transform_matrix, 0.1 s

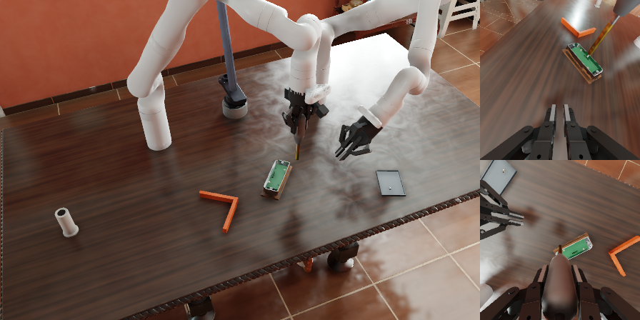R 434 61 242, 0 0 -100, 33 -94 0, 35. L 467 212 96, 1 -70 -72, -94 -24 22, 10. Camera 1359 -446 1132, -68 23 -70, 36 93 -4
right matrix: 0.943 0.334 0.004 0.434 0.334 -0.943 0.000 0.061 0.004 0.001 -1.000 0.242; gripper: 0.035
left matrix: 0.331 -0.944 0.011 0.467 -0.674 -0.244 -0.697 0.212 0.660 0.223 -0.717 0.096; gripper: 0.010

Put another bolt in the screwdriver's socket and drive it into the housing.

right matrix: 0.935 0.356 0.003 0.441 0.356 -0.935 0.000 0.031 0.003 0.001 -1.000 0.235; gripper: 0.026
left matrix: 0.485 -0.873 -0.042 0.495 -0.746 -0.388 -0.541 0.236 0.457 0.294 -0.840 0.097; gripper: 0.013
